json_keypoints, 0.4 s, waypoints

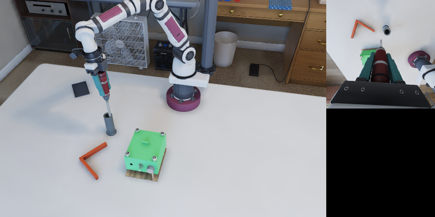R 321 -247 1049, 2 13 -99, -98 18 1, 34. Camera 1150 214 1787, -71 -20 -68, -24 97 -3
{"arm": {"points": [318.3, -263.3, 1167.5, 347.2, -252.2, 1048.5, 294.1, -242.6, 1048.8]}}

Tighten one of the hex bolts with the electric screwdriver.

{"arm": {"points": [430.1, -169.9, 1174.8, 454.9, -157.2, 1056.0, 411.6, -149.4, 1056.0]}}
